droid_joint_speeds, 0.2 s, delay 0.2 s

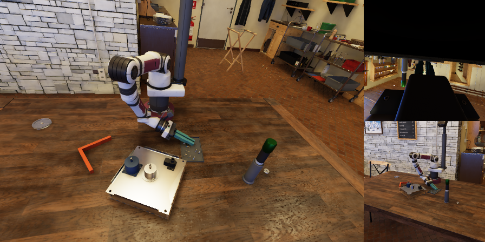R joints 26 71 140 74 83 -57, 239 133 775, 34 86 -37, -93 37 0, 6. Camera 755 -66 1329, -75 20 -62, 17 98 11

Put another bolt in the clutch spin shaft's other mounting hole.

[0.00, -0.06, 0.04, -0.01, 0.00, 0.02, 1.00]
